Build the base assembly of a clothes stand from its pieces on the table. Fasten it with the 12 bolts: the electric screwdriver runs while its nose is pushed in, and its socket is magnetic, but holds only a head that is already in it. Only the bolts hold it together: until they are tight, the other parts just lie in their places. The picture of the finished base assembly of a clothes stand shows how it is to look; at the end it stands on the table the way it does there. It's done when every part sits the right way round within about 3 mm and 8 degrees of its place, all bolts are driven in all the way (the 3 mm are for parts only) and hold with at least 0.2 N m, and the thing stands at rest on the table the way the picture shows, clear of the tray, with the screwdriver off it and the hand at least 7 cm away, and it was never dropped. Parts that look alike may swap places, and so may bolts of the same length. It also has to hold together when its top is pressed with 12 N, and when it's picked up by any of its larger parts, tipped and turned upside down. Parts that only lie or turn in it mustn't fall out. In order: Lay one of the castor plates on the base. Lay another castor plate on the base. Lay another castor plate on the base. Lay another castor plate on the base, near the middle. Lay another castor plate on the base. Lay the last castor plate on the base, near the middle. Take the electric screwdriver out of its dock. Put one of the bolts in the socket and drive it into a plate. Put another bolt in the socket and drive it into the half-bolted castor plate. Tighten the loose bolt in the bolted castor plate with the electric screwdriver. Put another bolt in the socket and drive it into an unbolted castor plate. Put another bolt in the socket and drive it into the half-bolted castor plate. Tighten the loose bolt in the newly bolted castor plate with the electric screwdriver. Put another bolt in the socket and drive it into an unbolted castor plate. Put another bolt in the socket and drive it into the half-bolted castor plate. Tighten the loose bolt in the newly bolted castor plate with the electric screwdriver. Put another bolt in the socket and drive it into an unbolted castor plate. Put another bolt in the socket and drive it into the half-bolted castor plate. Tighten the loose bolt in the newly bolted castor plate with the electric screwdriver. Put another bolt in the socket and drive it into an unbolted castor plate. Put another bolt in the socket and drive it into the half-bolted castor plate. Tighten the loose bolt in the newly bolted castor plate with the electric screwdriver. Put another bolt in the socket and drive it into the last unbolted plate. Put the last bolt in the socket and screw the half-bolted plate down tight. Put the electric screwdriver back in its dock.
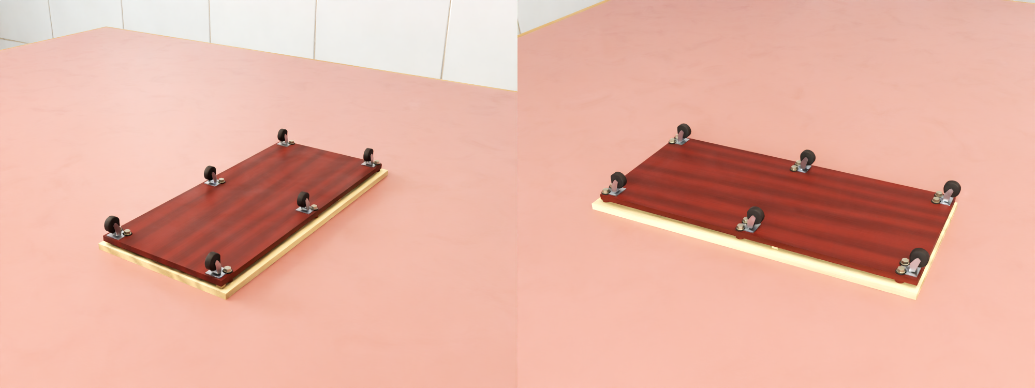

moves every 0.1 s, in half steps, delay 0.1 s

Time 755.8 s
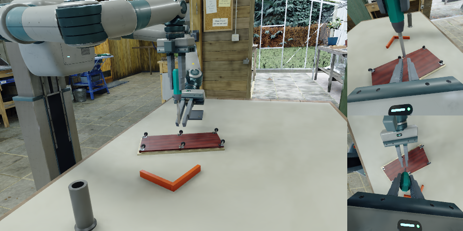C518 R502549465500600500582500442028e447493402 L504583471473552419405500532015e508501595

hold
L499496502
hold
hold
hold
hold
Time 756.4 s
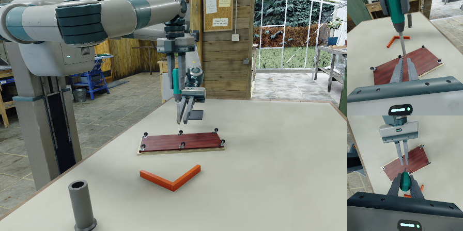C518 R502548465500600500581500442028e447493402 L505582472473552419405500532015e508500596

hold
hold
hold
hold
hold
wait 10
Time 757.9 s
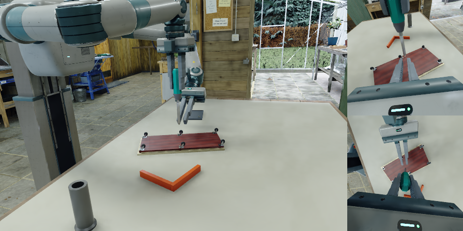C518 R502548465500600500581500442028e447493402 L505582472473552419405500532015e508500596

hold
hold
hold
hold
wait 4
L499496504
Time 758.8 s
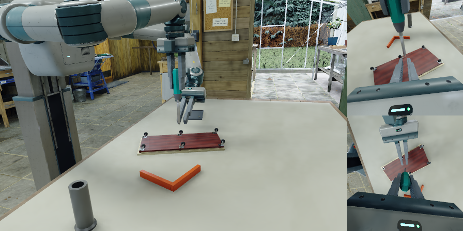C518 R502548465500600500582500442028e447493402 L505582472473552419405500532015e508500596

L504488516501496502500
L510484530504486509505
L517488540508468523500
R502496499 L522496546512448539504
R521500494 L525500549513428556500
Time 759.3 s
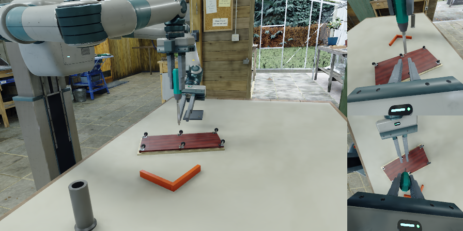C518 R502548465500600500582500442028e447493402 L507581476477552418403492522020e508498600

R546504486 L527502552511416568500
R578510477 L529504558509408576500
R601512469 L531506565507404581505
R618516461 L532504570505404583500
R623516457 L533504572503404582503
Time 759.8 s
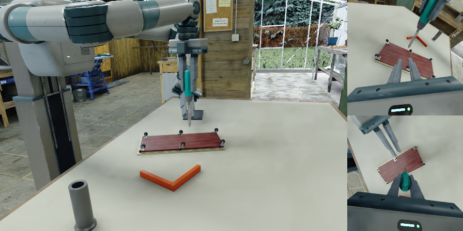C518 R517551461499600500582501442028e452493408 L514582488504553416427444461024e503500617

R622516454 L531504572502404580500e458554579
R606518458 L531506572500402579500e456560573
R574528467 L529508573498402579500
R542536479 L527510572496402578504
R518536489 L527510570496402578500
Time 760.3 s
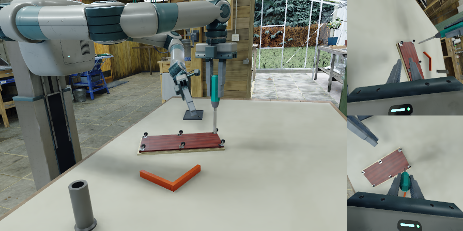C518 R536556454500600500581500442028e458493420 L520583503526562426502423436030e495511631

R506528493 L525510570496400578500
R502522499 L525510572497398576500e488520513
R500518500 L520508573497398574505
R500514500 L520508575498396572500
R498510499 L518508574500396571500
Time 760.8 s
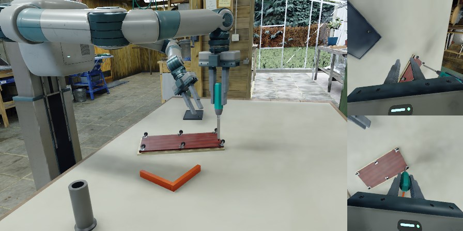C518 R538562454500600500582500442028e459496421 L525585517535577446575443467035e491515635

R498508499 L518508574503394570500
R498508499 L517506576505392568504
R498508499 L515506577508392565500e514490479
R498506499 L512506579511392562503
R498504499 L511504576513396556500
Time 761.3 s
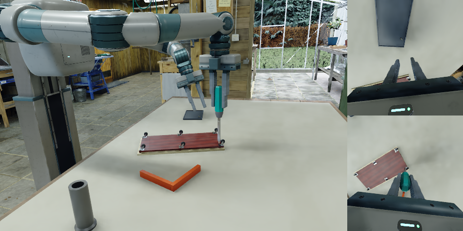C518 R538564454500600500581500442028e459497421 L529587532526592471594484532042e493514634

R498504499 L509508567515406550500
L506520550513430535500
R496502501 L502532530510456522500
R496502501 L500536513
L499534504
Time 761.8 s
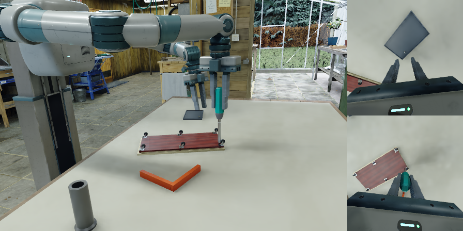C518 R538565454500600500581500442028e459497422 L531591541512598486572500569042e494515630

R496500501 L500526500
L499520498
L499512498
hold
hold
